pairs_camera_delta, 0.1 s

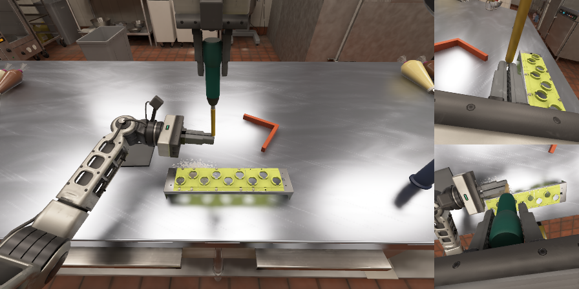R -9 -147 370, -1 69 72, 100 1 0, 34. L -19 -15 499, 99 9 9, 0 71 -71, 2. Base. Head 0 45. Camera 441, 0 -71 -71

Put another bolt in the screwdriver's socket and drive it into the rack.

R: position x=+0 y=+3 z=+3 rotation rx=+0.1 ry=+0.0 rz=+0.0 grip=-10 | L: position x=+0 y=+0 z=+0 grip=+2 | base forward=+0 left=+0 turn_left=+0.0
